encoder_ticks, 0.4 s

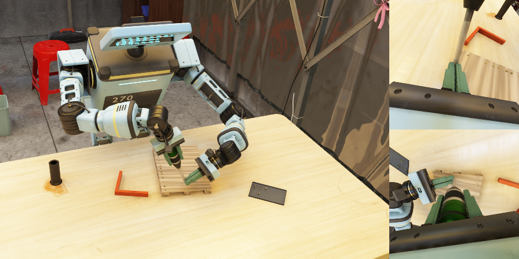R joints 119 16 -79 78 97 -81 62, 571 12 192, 0 37 -93, 0 -93 -37, 38. L joints 81 34 -54 82 109 -62 115, 570 73 67, 0 -87 -50, -100 0 0, 2. Torso joints 362. Base. Camera 1734 -542 1150, -74 40 -54, 42 90 9
3400,2234,1154,2939,3149,1125,2750,38,2965,2430,1430,2980,3284,1345,3353,2,362,0,0,2048

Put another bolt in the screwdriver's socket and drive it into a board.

3402,2235,1155,2940,3150,1124,2750,0,2963,2430,1428,2979,3281,1345,3351,19,362,0,0,2048
